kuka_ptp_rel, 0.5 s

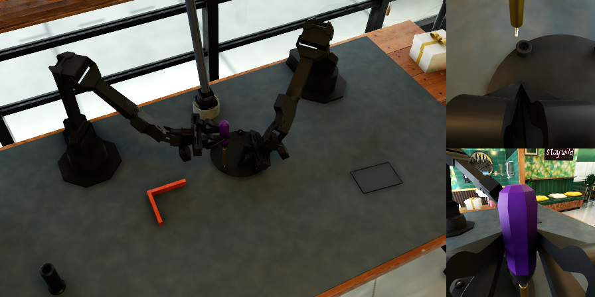R joints 51 0 133 149 40 21, 304 -65 198, 34 93 -12, 94 -34 1, 30. L joints 52 31 93 48 40 95, 311 -8 21, -14 -60 -79, -97 23 0, 0. Camera 1222 -504 1310, -59 28 -76, 43 90 0

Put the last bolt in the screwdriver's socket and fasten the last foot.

R: PTP_REL {A1 0.97, A2 2.06, A3 1.42, A4 3.31, A5 2.42, A6 -3.28}
R: GRIP(19.5)
L: PTP_REL {A1 0.00, A2 0.05, A3 -0.01, A4 0.23, A5 -0.07, A6 -0.17}
